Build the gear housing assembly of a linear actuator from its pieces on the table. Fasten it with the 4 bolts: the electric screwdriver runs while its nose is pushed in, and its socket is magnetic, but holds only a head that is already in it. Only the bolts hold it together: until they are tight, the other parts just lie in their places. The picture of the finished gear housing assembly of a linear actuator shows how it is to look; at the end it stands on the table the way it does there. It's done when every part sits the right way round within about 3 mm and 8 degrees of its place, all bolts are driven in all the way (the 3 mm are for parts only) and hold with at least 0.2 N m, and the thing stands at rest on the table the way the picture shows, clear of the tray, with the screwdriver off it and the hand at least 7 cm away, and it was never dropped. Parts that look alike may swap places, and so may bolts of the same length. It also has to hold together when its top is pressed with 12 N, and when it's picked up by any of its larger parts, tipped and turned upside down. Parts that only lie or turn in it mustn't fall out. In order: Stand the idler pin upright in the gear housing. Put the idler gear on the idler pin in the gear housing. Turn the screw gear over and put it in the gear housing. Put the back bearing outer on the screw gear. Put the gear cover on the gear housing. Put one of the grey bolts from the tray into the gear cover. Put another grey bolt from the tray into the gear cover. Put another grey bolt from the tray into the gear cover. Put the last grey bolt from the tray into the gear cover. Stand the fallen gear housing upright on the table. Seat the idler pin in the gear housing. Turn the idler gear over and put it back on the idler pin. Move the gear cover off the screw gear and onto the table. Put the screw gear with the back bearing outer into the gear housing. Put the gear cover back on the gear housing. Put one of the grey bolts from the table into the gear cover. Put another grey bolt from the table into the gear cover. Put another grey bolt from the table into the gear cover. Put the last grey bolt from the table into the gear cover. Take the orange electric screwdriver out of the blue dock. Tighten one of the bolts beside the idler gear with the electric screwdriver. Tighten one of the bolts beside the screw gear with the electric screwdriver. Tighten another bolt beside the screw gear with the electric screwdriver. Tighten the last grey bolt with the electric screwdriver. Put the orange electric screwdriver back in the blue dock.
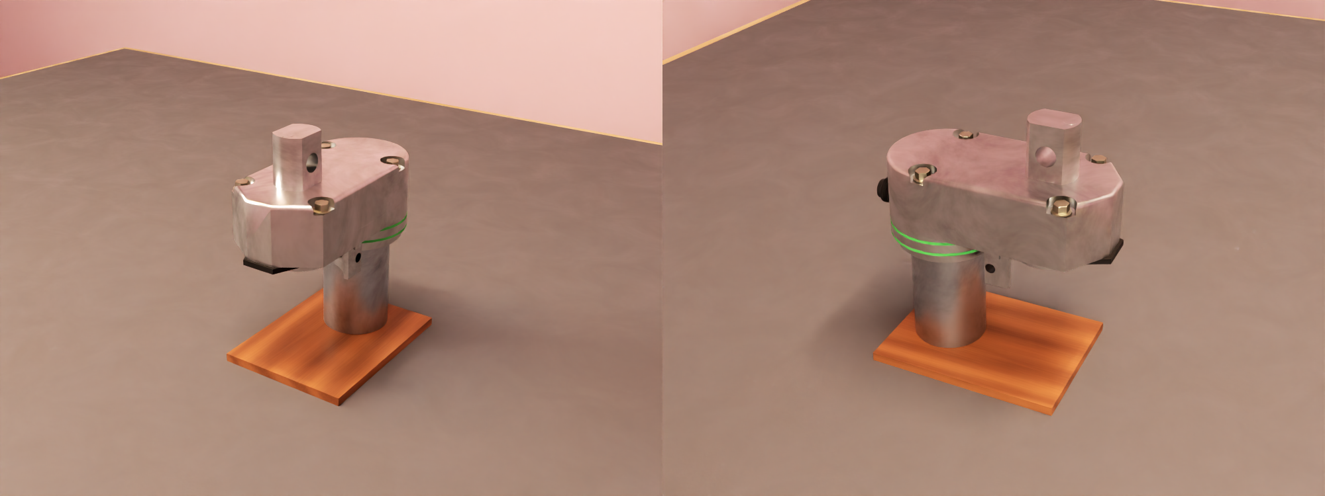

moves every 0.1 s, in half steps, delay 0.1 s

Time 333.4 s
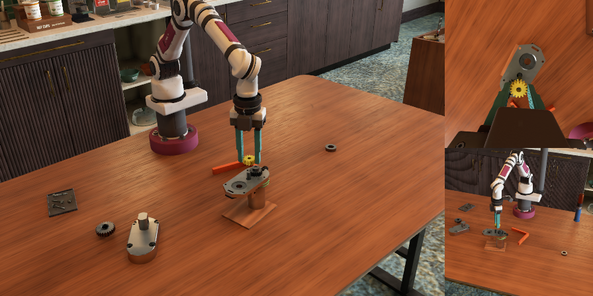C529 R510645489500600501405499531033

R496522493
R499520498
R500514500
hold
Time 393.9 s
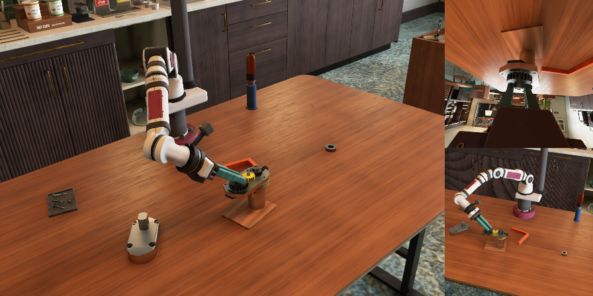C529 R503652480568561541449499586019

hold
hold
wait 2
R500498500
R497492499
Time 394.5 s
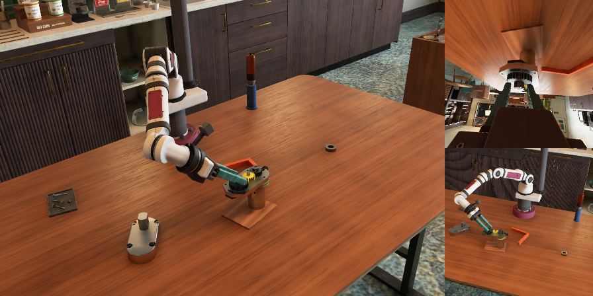C529 R503652480568561541449499586030

R493486497
R491478494
R491476494
R493480497
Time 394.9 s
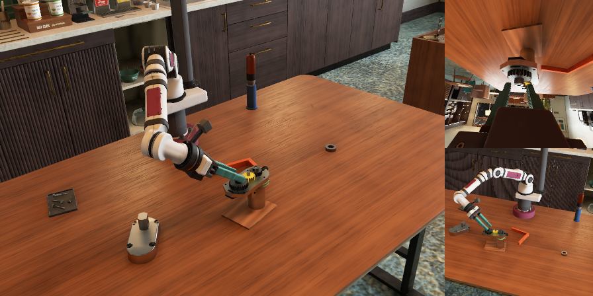C529 R502649479568561541449499586030

R496488498
hold
hold
hold
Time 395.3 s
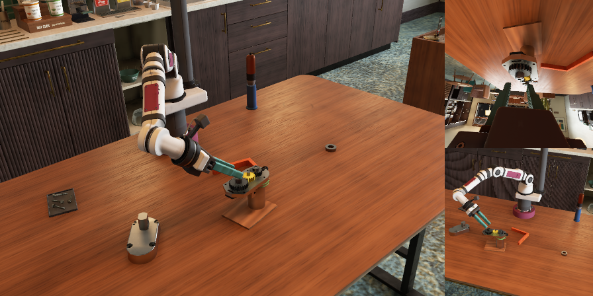C529 R501646479568561541449499586030

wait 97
R500496500
R498486501
R503480505498498501523
R511482514494492501500
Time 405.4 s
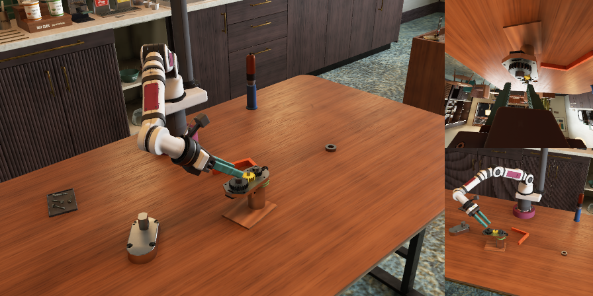C529 R501645479568561541449499586030

R525484529489486502500
R539484547484476505500
R550486561481468507500
R558490570476464508500
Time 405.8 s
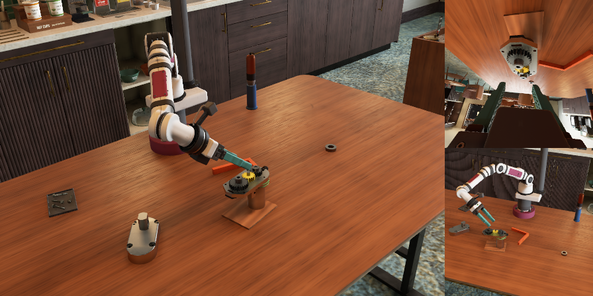C529 R506642484562566542441504581053

R560496573475462506500
R563500574475460506500
R563504574477458505500
R562510572476458503500
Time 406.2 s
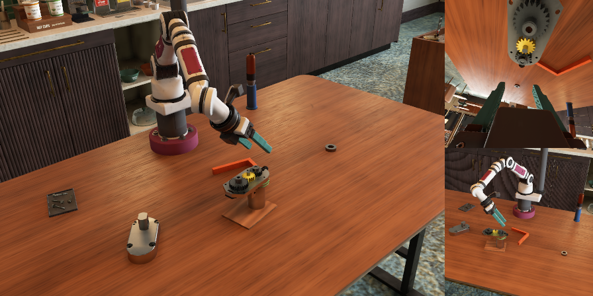C529 R519641499547576544422513561053

R559514572476458503500
R559516572476458503500
R561516571478458502500
R561520568478458502500
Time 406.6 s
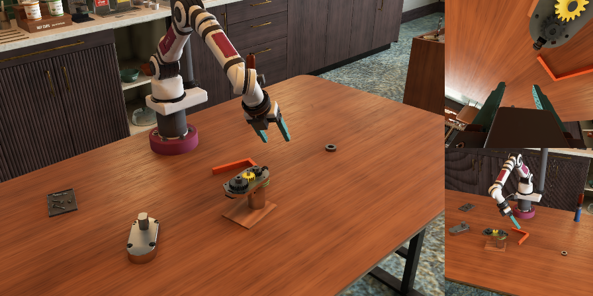C529 R530643512533584542408518536053

R562522565478460502500
R562522565479460501500
R560520566479458501500
R559522564479458501500
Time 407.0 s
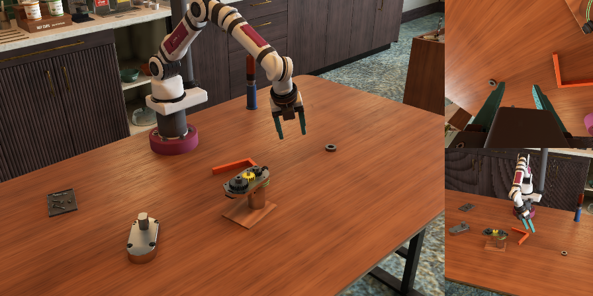C529 R543647526519591536402519504053

R559524564479458501500
R558530563480458498500
R558532563480458498500
R559536564481458500500
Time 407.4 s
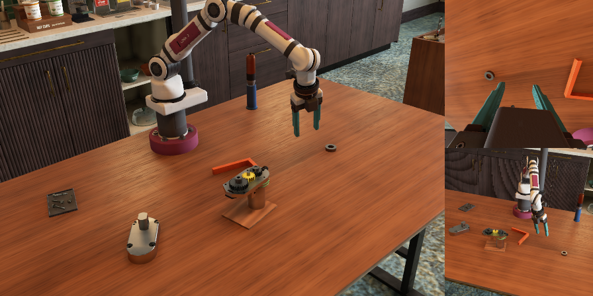C529 R557653542507597524407515467053

R562538565481458500500
R562542565481460500500
R558544563482462497500
R552542553485466498500
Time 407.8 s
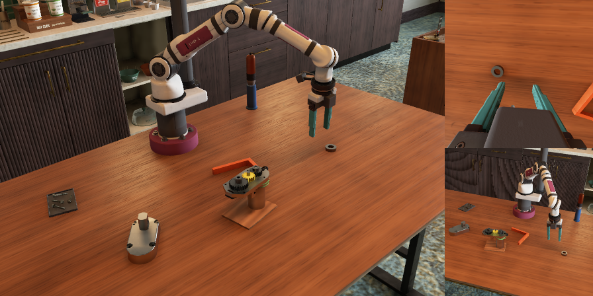C529 R568659553501599513419509442053

R544536541487472499500
R532530529490478499500
R523528521494486499500
R515530512496492498500
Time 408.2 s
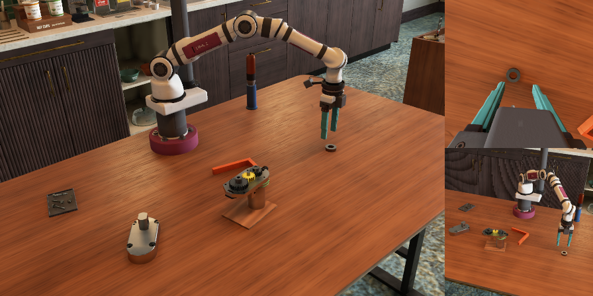C529 R578667564499600502435501424053

R509532506
R503528501
R501522497
R501512497
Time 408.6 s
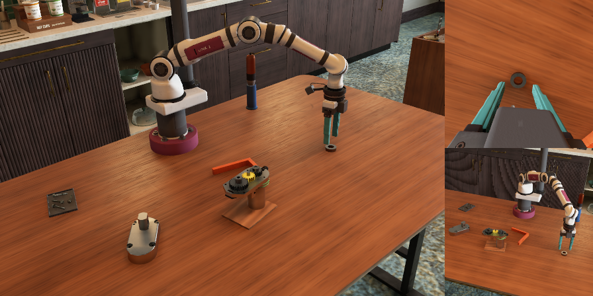C529 R581674566499600500439499421053

hold
hold
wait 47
R500502500
R501510502
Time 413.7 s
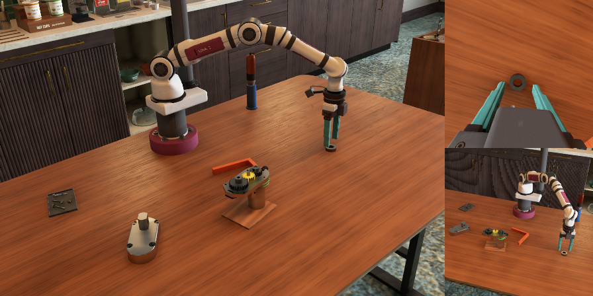C529 R581676566500600500439500421053

R504520502
R504526502
R501524502
R500518500
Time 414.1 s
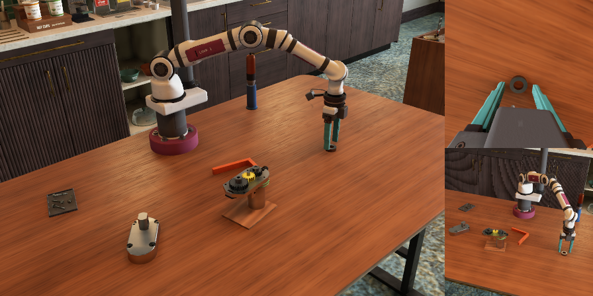C529 R581679566499600500439500421053

R500512500
R502508499
R499506498
hold
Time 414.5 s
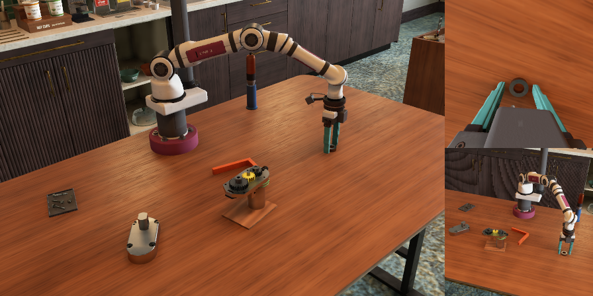C529 R582682567500600500439500421053

R500500500
hold
R500500500500500500460
R500500500500500500460
R500500500500500500460
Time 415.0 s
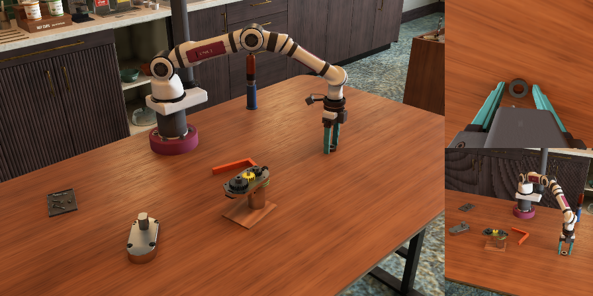C529 R582683566500600500439500421049

R500500500500500500490
R500500500500500500490
R500500500500500500490
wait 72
R500494500
R502484499
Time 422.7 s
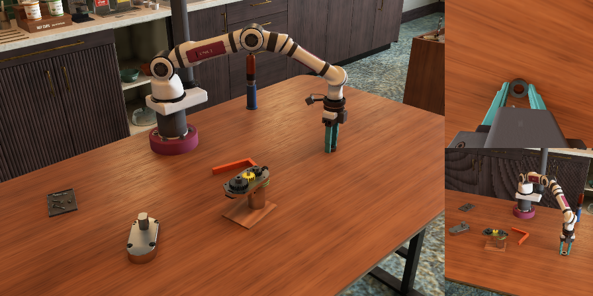C529 R582683566500600500439500421036

R501472497
R497466495
R491468489501502502500
R483470485501506502500
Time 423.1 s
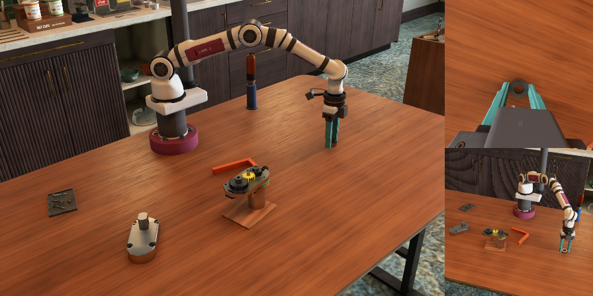C529 R581678566500600500439500421036

R474470474500508500500
R467462462498512501500
R456454449499516503500
R448448440499518503500
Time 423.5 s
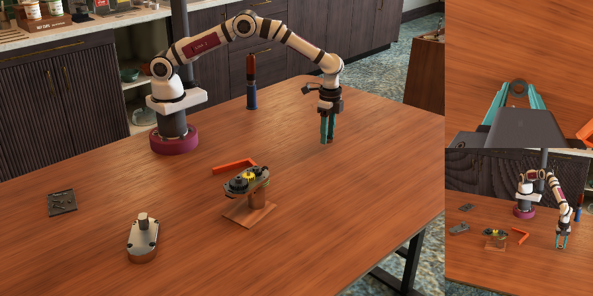C529 R576670559500600500433500425036

R441448433501520502500
R437452429499522503500
R433456427499524503500
R432458425498524501500
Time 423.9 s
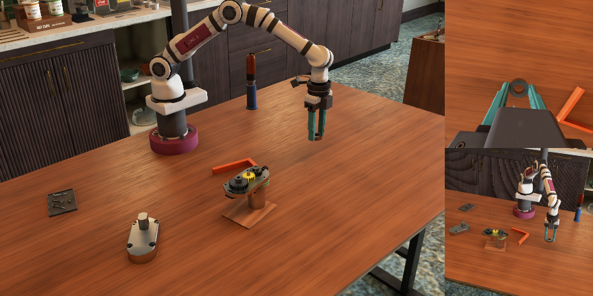C529 R565661547500600501424500435036

R432460425498524501500
R431462423499524503500
R431464423499524503500
R431468420499524503500
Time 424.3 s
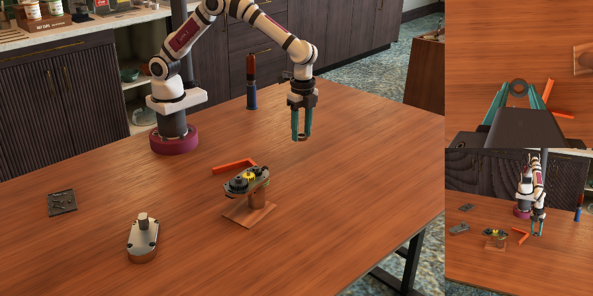C529 R551652532501600500414501448036

R431472420499526503500
R430472419499526503500
R428474420498524501500
R428476423498524501500
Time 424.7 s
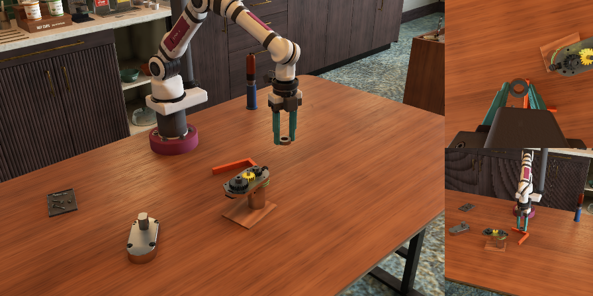C529 R536646515500600501406500465036

R429480424498526501500
R428484423499526503500
R430488421499524503500
R431496423498524501500
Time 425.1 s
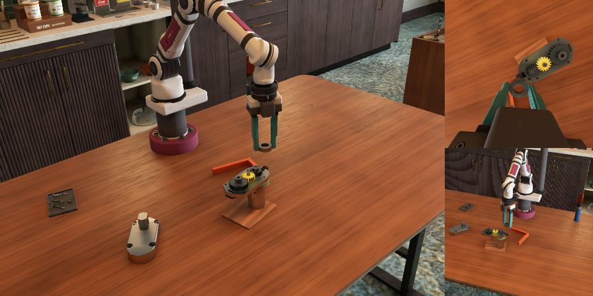C529 R520641498500600501401500484036

R438502431498522501500
R446508440498520501500
R459508450498516501500
R470508464498510501500
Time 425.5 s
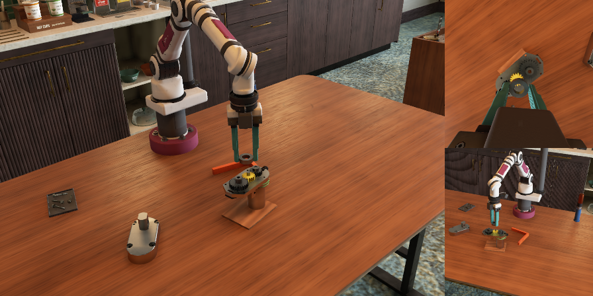C529 R507642484500600501400500499036

R481512477498506501500
R485524488
R492528495500502500500
R496524498500502500500
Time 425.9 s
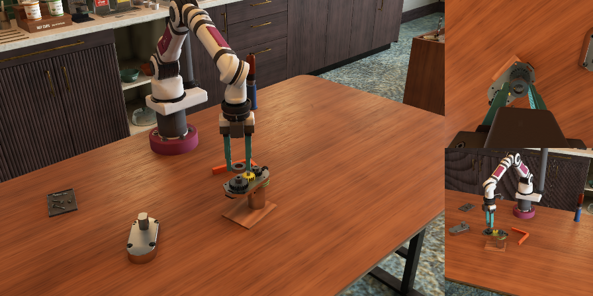C529 R503645480500600500400500503036

R499516498
hold
hold
hold
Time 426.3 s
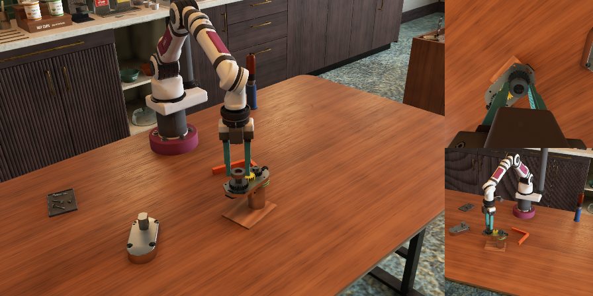C529 R503648480500600500400500504036

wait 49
R502500499
R502502499
R502504499
R500506500
R500508500
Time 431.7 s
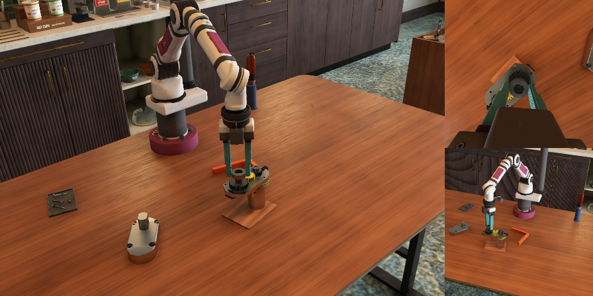C529 R503649480500600500400500504036

R500508500
R500506500
R500504500
R499504498
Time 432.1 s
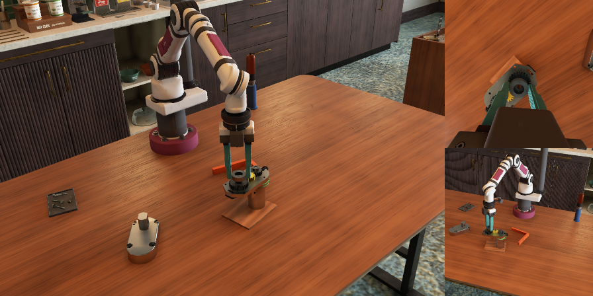C529 R503650480500600500400500504036

hold
R500504500
R501504502
hold
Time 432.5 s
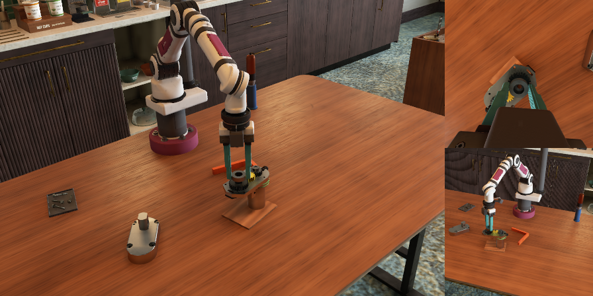C529 R503650479500600500400500504036

hold
R498504501
hold
R497504499
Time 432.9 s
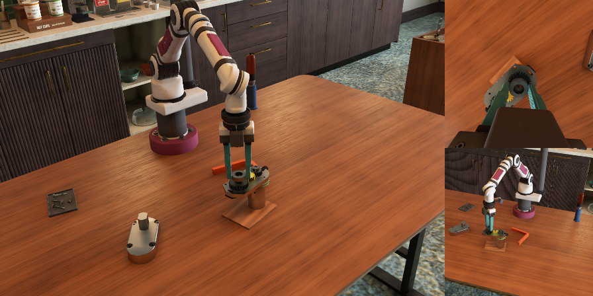C529 R503650479500600500400500504036

hold
R499504498
hold
hold
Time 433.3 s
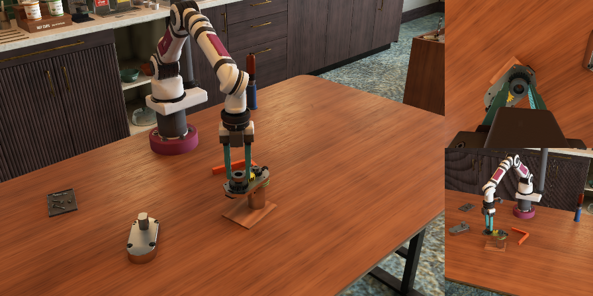C529 R503650479500600500400500504036

R502500499
R503500501
R501502502
R498504501
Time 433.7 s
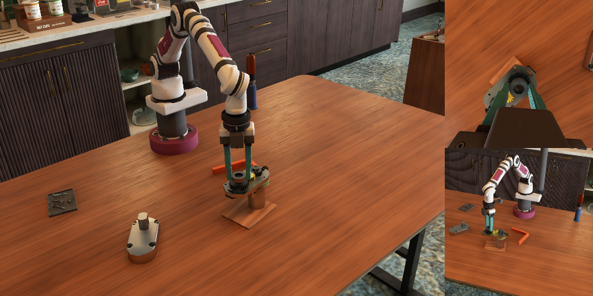C529 R503651479500600500400500504036

R500506500
R500508500
R500506500
R500504500
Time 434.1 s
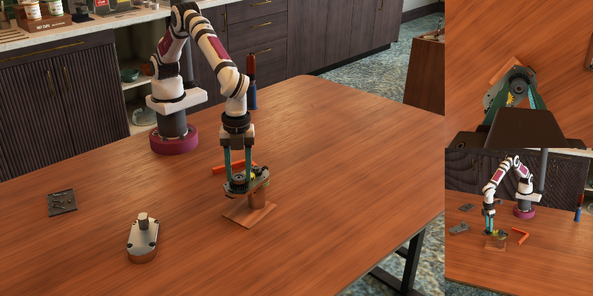C529 R503652479500600500400500504036

R501504502
hold
R500502500
hold
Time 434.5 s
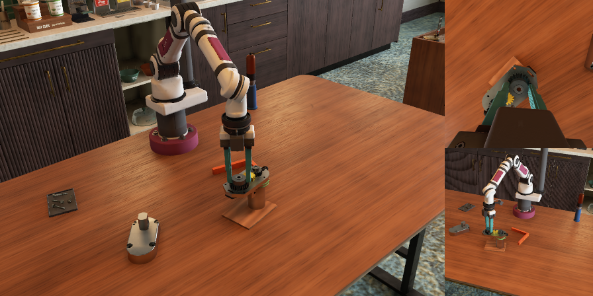C529 R503653479500600500400500504036

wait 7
R500500500500500500514
R500500500500500500511
hold
hold
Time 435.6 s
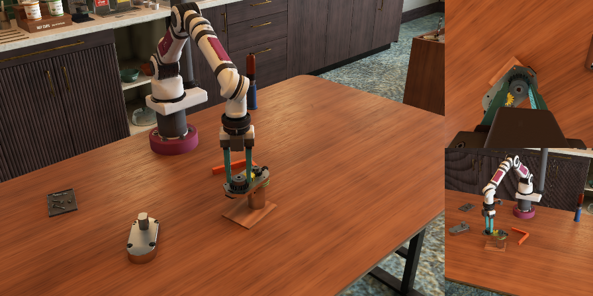C529 R503653479500600500400500504046

R500496500
R500490500
R500482500
R500472500
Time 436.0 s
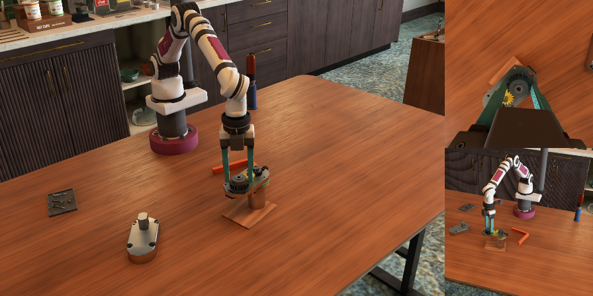C529 R503652479500600500400500504047

R500470500
R500476500
R500488500
R500496500
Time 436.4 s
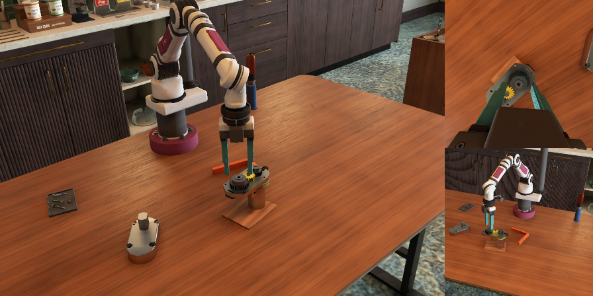C529 R503647479500600500400500504047

hold
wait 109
R500492500
R499482498500502500503
R491480496498508501500
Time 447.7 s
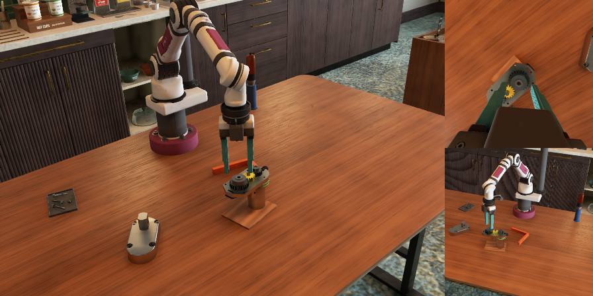C529 R503646479500600500400500504047

R480486494498514501500
R464490492499528503500
R448494488498540504500
R434500485496550505500
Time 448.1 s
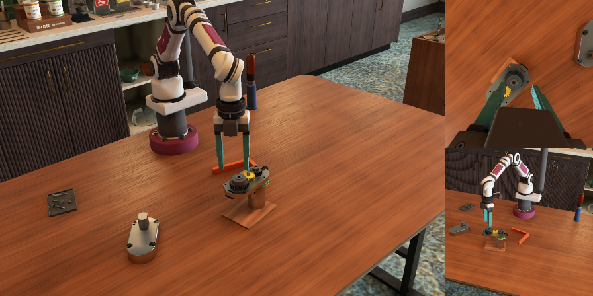C529 R499642478499600500401499515050

R426504483497556507500
R424508484497556507500
R425510486497556507500
R427512485494556506500
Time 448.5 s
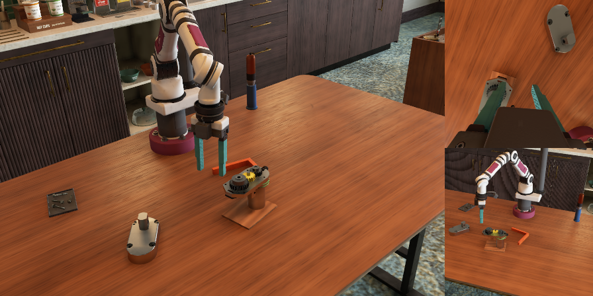C529 R484643475495600499414496551050

R425514481494556506500
R423518482494556506500
R421522483495556508500
R422526485495556508500
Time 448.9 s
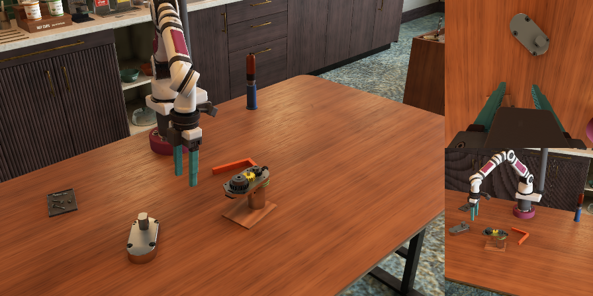C529 R468646472491600499442496581050

R426528483494556506500
R433530483493550507500
R441530485494544506500
R453528489496534505500
